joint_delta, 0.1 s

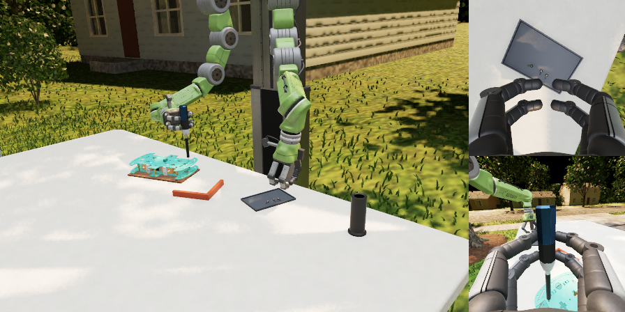R joints 4 -15 33 56 124 -100 14, 451 28 196, 20 98 1, 98 -20 -1, 21, tips 19 -18 145, 18 18 145, -18 19 145, -18 -18 144. L joints 44 2 55 21 39 -101 -1, 418 480 58, 3 -16 -99, -97 -23 0, 13, tips 19 15 131, 18 -14 131, -18 -14 131, -18 14 131. Torso joints 804. Base. Camera 1262 1208 550, -63 -70 -33, -73 68 -5

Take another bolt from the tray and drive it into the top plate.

R500501499499501499499486t500524488i499465481m499465481r499537478 L500500500500500500500501t500500500i500500500m500500500r500500500 B500500500
